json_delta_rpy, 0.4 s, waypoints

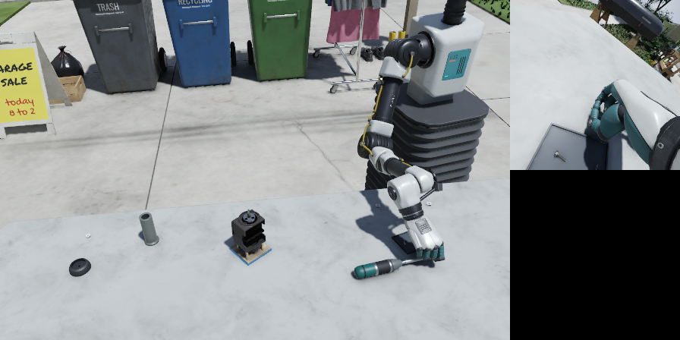R 573 -345 771, 8 16 -98, 100 4 9, 0, tips 19 41 105, 19 53 107, 7 45 62, -10 43 56, -22 42 51. Base. Camera 1316 -1019 1750, -79 18 -58, 26 96 -6

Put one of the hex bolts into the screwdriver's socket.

{"arm": {"position": {"x": 5.6, "y": -6.2, "z": 0.6}, "rotation": {"roll": 0.3, "pitch": -24.5, "yaw": -0.4}, "thumb": {"thumb_x": -1.0, "thumb_y": 10.0, "thumb_z": -4.1}, "index": {"index_x": 3.0, "index_y": -14.0, "index_z": -13.0}, "middle": {"middle_x": 0.0, "middle_y": -0.1, "middle_z": 0.3}, "ring": {"ring_x": -0.1, "ring_y": 0.2, "ring_z": -0.1}, "little": {"little_x": 0.3, "little_y": 0.0, "little_z": 0.0}}, "base": {"forward": 0.0, "left": 0.1, "turn_left": 0.0}}
